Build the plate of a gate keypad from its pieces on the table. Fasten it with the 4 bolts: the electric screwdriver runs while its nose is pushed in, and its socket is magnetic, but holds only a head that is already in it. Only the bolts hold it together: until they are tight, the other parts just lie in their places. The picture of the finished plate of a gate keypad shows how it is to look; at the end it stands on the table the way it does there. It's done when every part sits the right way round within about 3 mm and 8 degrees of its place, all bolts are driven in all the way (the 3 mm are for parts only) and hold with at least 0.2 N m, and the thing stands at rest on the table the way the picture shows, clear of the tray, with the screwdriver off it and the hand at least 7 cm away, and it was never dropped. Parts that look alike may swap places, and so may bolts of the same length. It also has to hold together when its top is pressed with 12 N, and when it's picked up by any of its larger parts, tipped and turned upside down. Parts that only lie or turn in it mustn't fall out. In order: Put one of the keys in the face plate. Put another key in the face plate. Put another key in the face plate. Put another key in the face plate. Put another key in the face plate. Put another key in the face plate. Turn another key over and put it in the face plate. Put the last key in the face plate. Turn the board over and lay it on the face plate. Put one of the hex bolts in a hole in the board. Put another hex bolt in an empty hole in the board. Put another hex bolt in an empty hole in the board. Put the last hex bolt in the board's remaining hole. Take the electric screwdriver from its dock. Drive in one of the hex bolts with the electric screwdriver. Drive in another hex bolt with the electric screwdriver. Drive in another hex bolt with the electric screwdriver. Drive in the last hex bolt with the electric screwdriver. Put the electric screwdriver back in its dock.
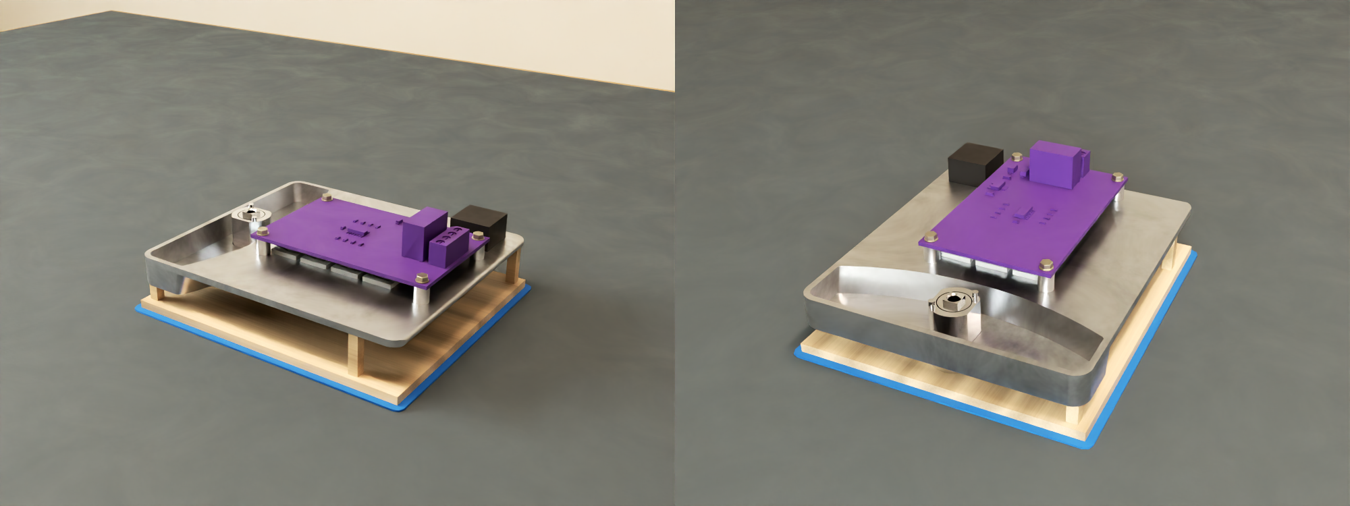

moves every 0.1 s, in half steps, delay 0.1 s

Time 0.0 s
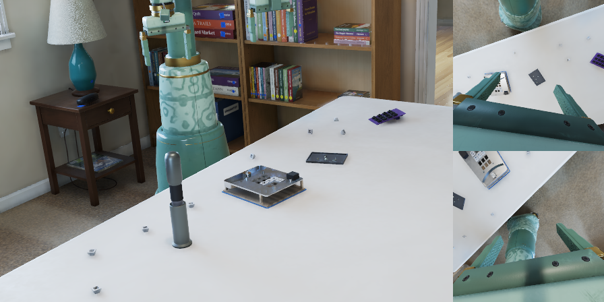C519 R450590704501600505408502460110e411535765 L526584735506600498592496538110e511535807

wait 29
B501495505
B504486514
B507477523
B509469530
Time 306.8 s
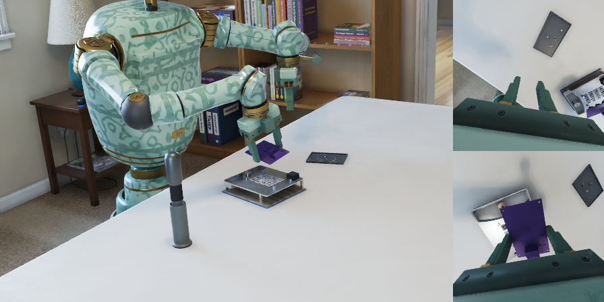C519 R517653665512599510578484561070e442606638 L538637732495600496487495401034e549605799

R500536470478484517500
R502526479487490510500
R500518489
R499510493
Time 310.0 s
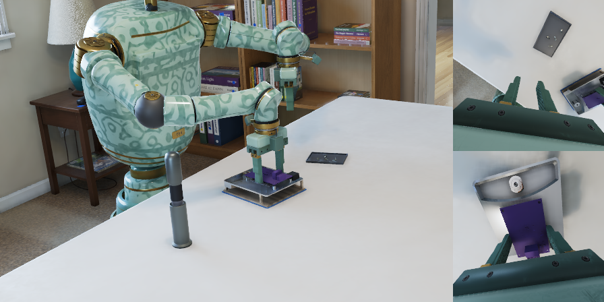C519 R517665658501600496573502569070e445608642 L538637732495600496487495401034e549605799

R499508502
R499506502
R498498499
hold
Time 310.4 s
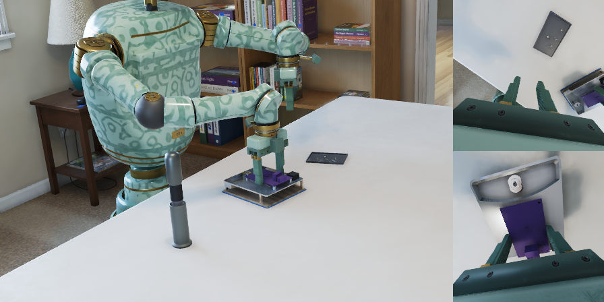C519 R517666659502600496572502569070e445609642 L538637732495600496487495401034e549605799

hold
hold
hold
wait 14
R500500500
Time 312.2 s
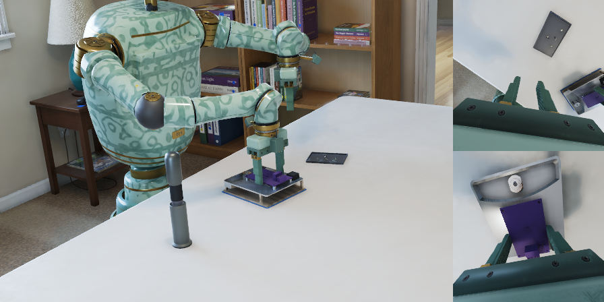C519 R517666658502600496573501569070e445609642 L538637732495600496487495401034e549605799

R500502500
R500504500
R498504499
R498506499
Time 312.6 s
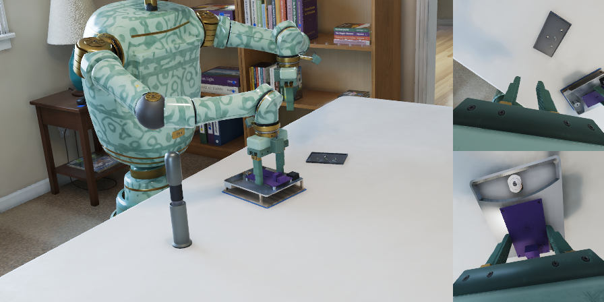C519 R517666658501600496573502569070e446609642 L538637732495600496487495401034e549605799

hold
hold
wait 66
R498504499500500500514
R498504499500500500508 L505500509500496500500
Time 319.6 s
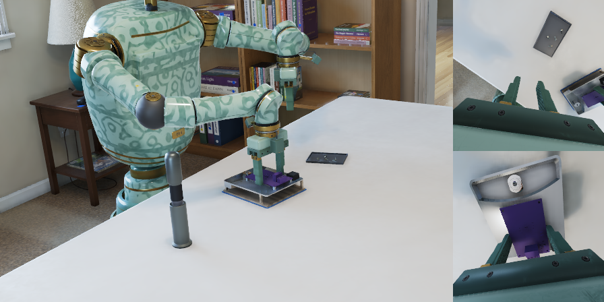C519 R517666658501600496573502569084e446609642 L538637732495600496487495401034e549605799

R499498502 L517500522500492500500
R499490502 L529500540500476500500
R499486502500500500506 L539498553500454500500
R499480502 L544496562500440500500
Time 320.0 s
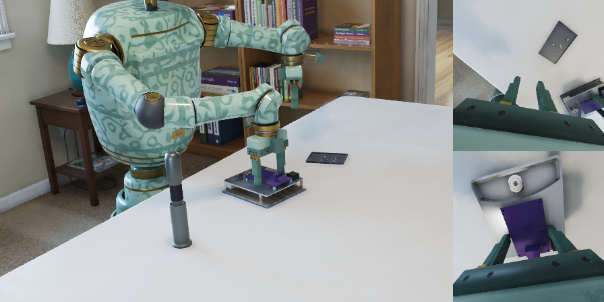C519 R517665658501600496573502569084e446609642 L543637739495600495506495400034e548603807

R501474503500500500494 L547496565500432500500
R504468510501504498500 L545498564500430500500
R513466521503510497484 L544502562500430500500
R530472538508524490500 L546502562500426500500
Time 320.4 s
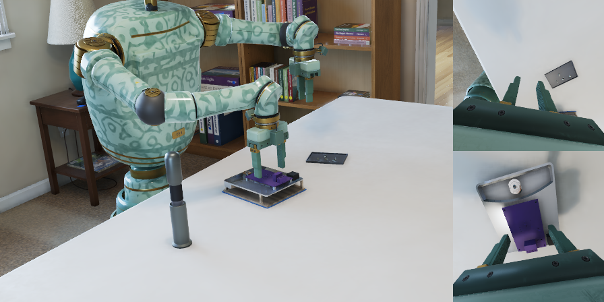C519 R519659661502600497575501566068e447605642 L553637752498600493555495417034e546598822

R548482557513544484489 L544500560502426501500
R554492568518558482500 L544500560503428499500
R557500567523564481490 L542500561501428498500
R555508566528566484500 L542500561500428500500
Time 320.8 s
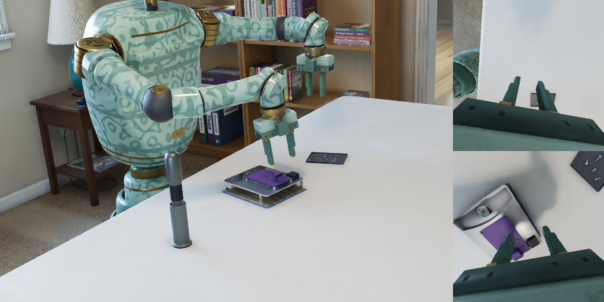C519 R530657673515599506594484532047e451606646 L562637764502600494591495458034e542594832

R555510566531566483489 L542500561500428500500
R553512565535566484500 L544498562500430500500
R550512566538564488496 L546496560500432500500
R552514567541562489500 L543496557500440500500
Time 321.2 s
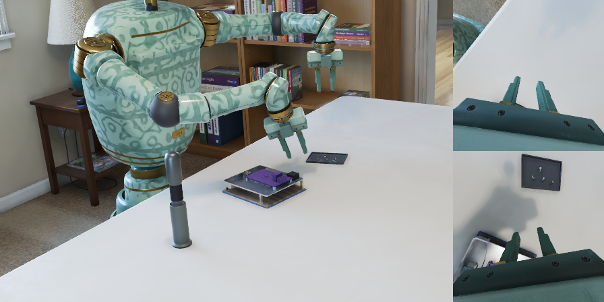C519 R542659686531593519594473479032e454613652 L572637776504600496599496510034e538591840

R554516568543562490500 L538500550501450498500
R553518565544558492500 L527500539503466499500
R555520566546556493500 L516500528502482501500
R553524561545550495500 L510500517500492500500
